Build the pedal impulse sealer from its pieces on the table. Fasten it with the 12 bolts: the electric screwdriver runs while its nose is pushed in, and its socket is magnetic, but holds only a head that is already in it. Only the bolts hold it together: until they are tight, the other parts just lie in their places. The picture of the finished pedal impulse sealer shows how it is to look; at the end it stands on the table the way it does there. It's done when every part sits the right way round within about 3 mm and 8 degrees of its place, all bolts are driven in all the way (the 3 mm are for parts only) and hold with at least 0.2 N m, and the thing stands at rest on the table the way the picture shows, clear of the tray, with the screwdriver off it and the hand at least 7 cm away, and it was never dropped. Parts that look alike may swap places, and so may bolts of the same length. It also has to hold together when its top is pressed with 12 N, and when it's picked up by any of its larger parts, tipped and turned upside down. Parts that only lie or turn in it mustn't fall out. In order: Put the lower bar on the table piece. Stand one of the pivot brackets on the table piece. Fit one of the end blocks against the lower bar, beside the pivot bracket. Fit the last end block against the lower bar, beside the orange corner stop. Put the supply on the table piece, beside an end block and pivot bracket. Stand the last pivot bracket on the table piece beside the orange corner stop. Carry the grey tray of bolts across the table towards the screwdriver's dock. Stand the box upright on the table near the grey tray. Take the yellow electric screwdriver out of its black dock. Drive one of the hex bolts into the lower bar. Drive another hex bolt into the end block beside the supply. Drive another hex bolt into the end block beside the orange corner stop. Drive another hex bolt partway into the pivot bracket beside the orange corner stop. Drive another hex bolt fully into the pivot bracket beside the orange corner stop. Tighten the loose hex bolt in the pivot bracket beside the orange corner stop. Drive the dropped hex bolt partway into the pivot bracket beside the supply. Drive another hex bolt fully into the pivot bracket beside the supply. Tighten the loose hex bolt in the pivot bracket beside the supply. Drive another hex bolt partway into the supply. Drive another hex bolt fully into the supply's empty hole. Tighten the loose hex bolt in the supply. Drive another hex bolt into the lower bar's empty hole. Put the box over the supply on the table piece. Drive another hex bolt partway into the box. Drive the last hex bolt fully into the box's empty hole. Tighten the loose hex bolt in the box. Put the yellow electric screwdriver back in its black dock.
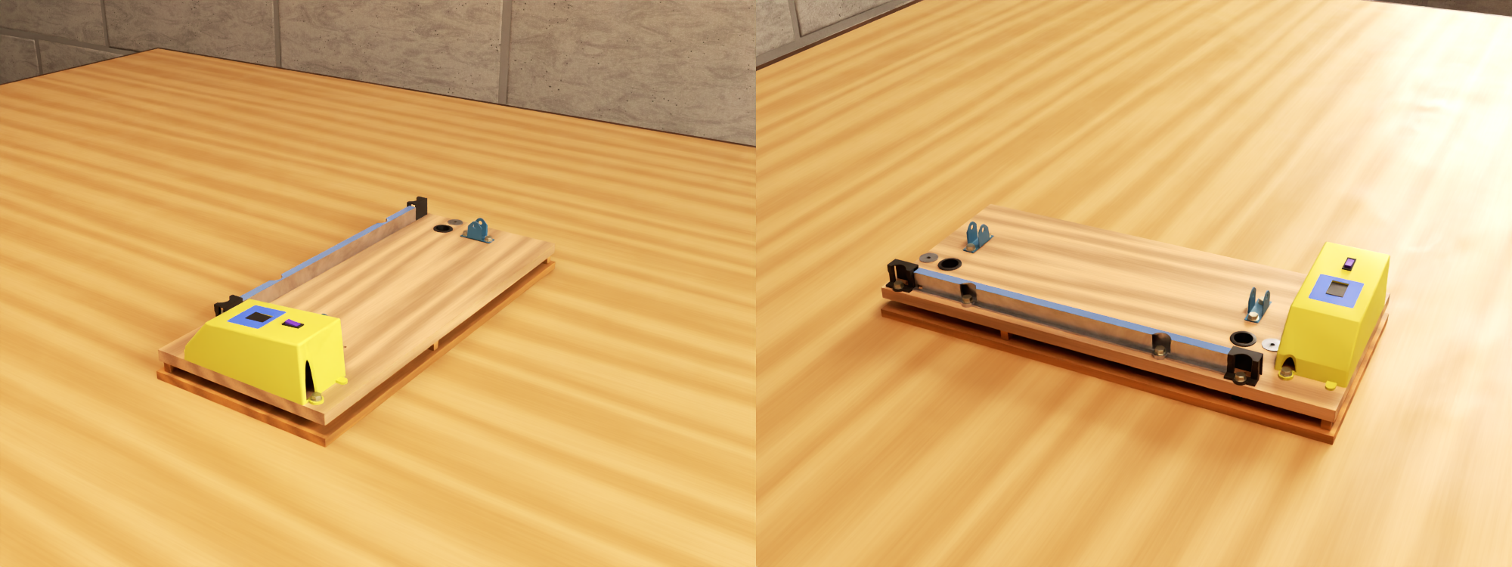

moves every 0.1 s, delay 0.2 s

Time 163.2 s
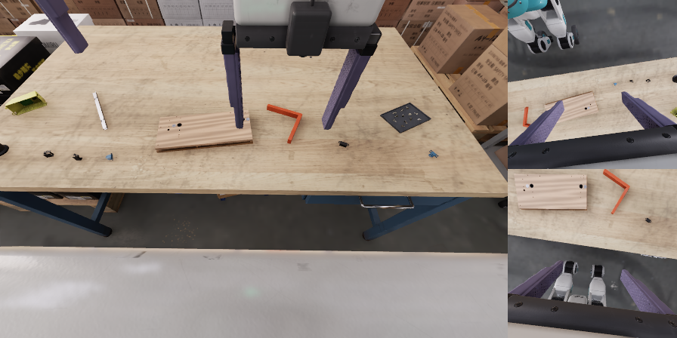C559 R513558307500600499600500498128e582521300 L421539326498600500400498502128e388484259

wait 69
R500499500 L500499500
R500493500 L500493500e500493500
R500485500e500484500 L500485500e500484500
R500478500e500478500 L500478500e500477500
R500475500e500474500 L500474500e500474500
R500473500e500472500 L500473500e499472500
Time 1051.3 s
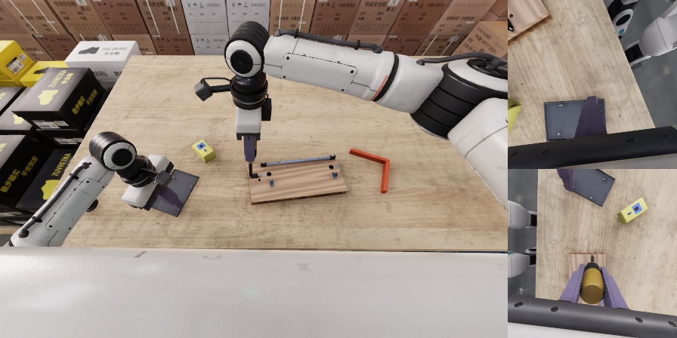C559 R499608329500600500502500600034e570545302 L445643304516598493473498404000e395593244

hold
R500499500
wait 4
R500500500
R500501500
R501501500
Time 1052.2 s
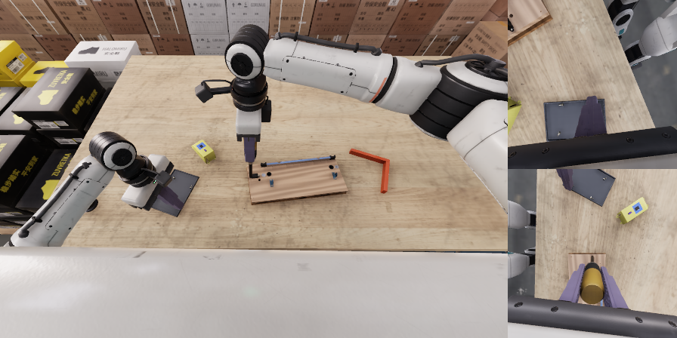C559 R499609329500600500502500600034e570545302 L445643304516598493473498404000e395593244

R502500500
hold
R500500501
R499500501
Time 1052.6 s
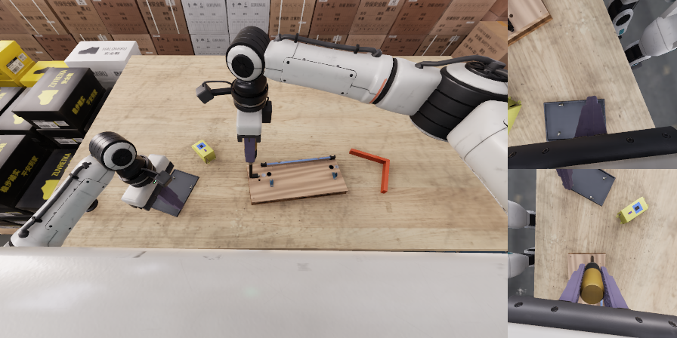C559 R500609329500600500502500600034e570546302 L445643304516598493473498404000e395593244

R498500499500500499500
R499500498
R501500497
R502500499
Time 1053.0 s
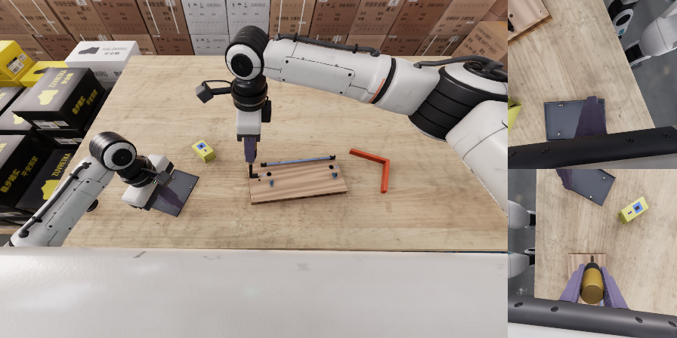C559 R499609329501600500503500600034e569545302 L445643304516598493473498404000e395593244

R502500500
R501500501
R500500500
hold
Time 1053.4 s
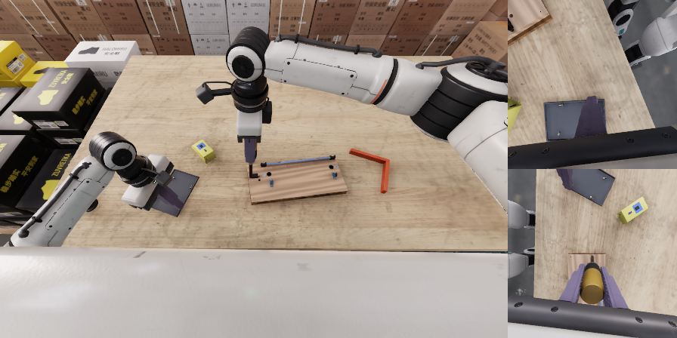C559 R500609329500600500502500600034e570546302 L445643304516598493473498404000e395593244

hold
R500500500
hold
hold
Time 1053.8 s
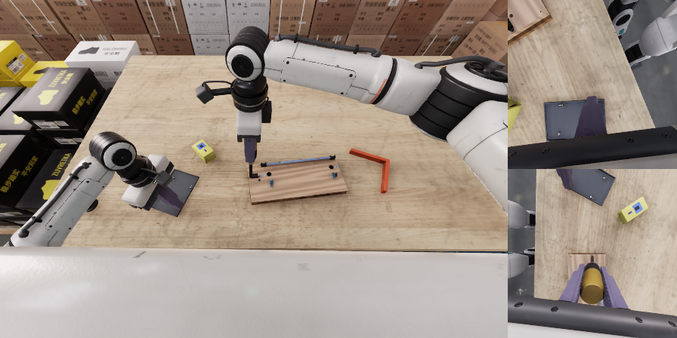C559 R499609329500600500502500600034e570546302 L445643304516598493473498404000e395593244

hold
R500502500
R500504500
R500505500
R500505500
hold
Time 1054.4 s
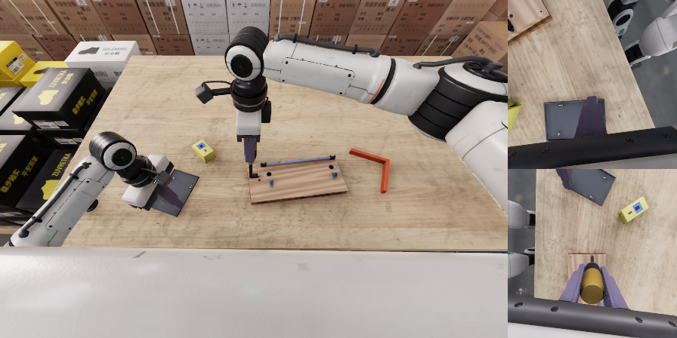C559 R499610329500600500502500600034e569546302 L445643304516598493473498404000e395593244

hold
hold
hold
hold
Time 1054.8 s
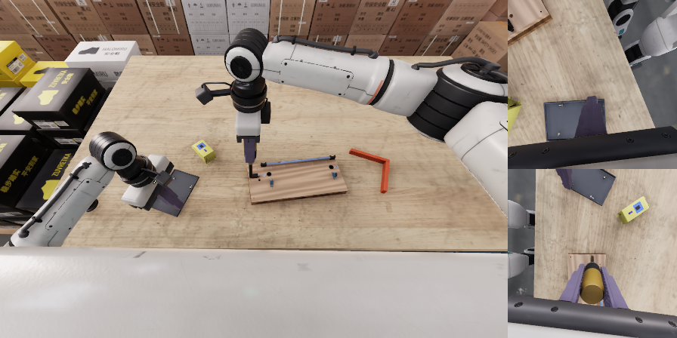C559 R499610329501600500502500600034e569546302 L445643304516598493473498404000e395593244

hold
hold
hold
R501502500
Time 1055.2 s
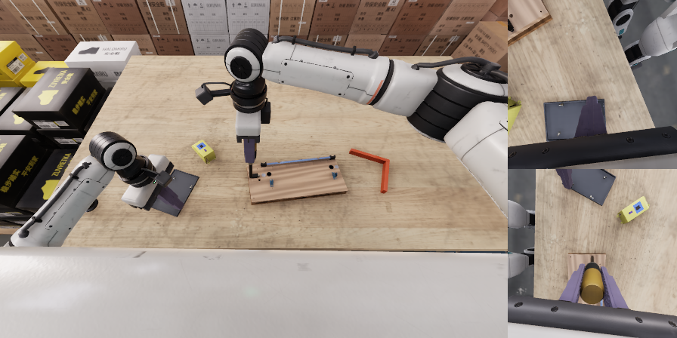C559 R499610329501600500502500600034e569546302 L445643304516598493473498404000e395593244

R501499500
R501498500
hold
hold
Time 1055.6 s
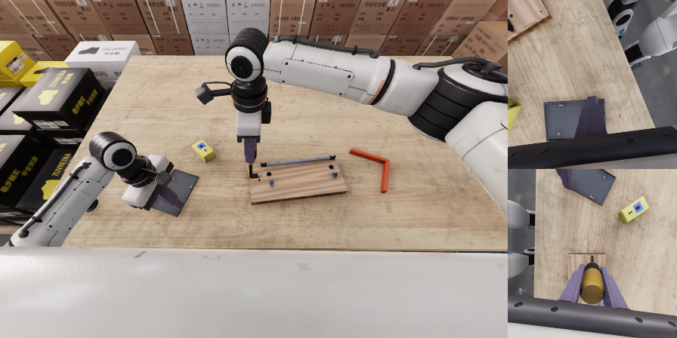C559 R499610329500600500502500600034e570546302 L445643304516598493473498404000e395593244

hold
hold
hold
R500501500
R500504500
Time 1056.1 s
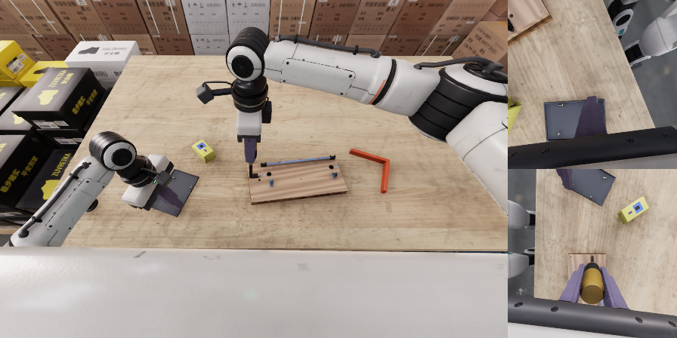C559 R499610329500600500502500600034e570546302 L445643304516598493473498404000e395593244

R500506499
R500506500
hold
hold
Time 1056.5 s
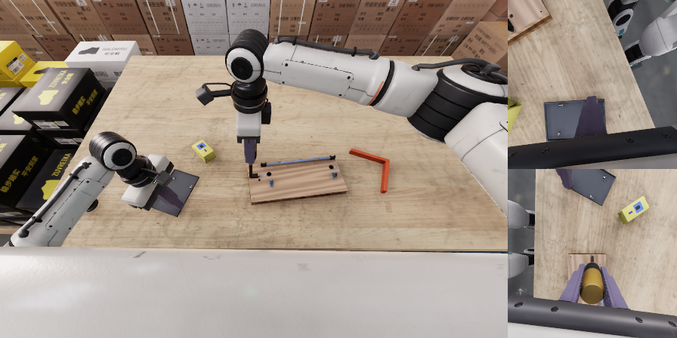C559 R499611329500600500502500600034e569546302 L445643304516598493473498404000e395593244

hold
hold
R500504499
hold
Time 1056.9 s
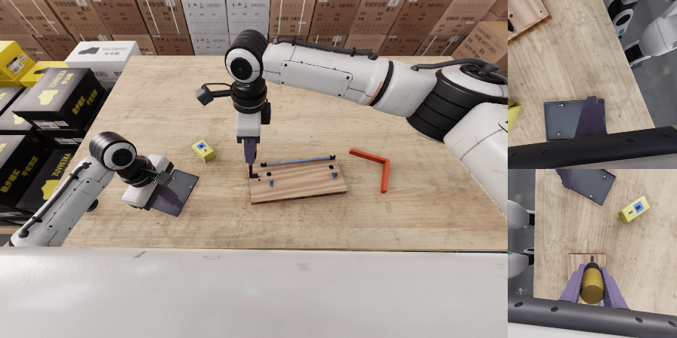C559 R499611329501600500502500600034e569546302 L445643304516598493473498404000e395593244

hold
R501504500
hold
hold
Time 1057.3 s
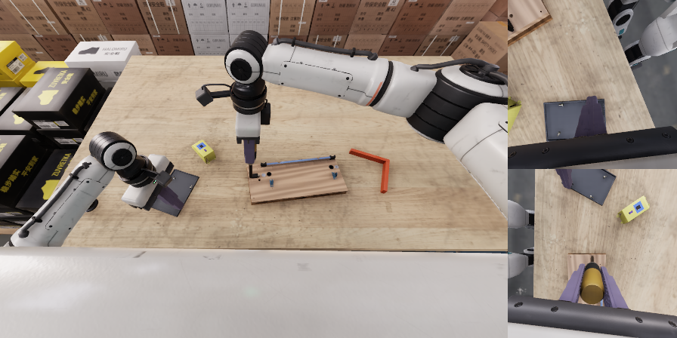C559 R499611329501600500502500600034e569546302 L445643304516598493473498404000e395593244

R500504500
hold
R500504499
hold
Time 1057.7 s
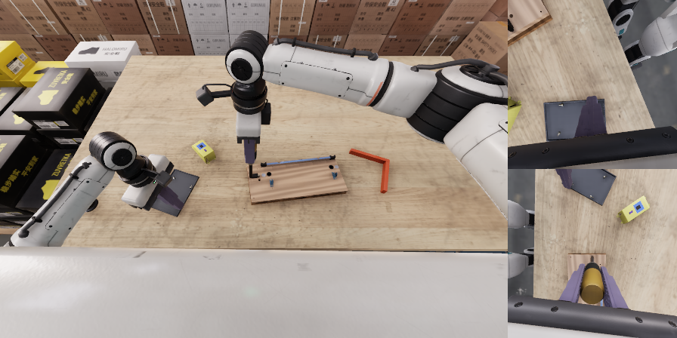C559 R499611329501600500502500600034e569547302 L445643304516598493473498404000e395593244

R500504500
hold
R500503500
R500500500
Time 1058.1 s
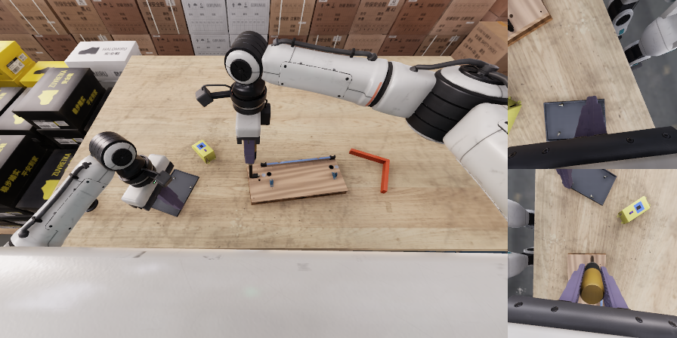C559 R499611329501600500502500600034e569547302 L445643304516598493473498404000e395593244

R500498500
R500499500
hold
hold
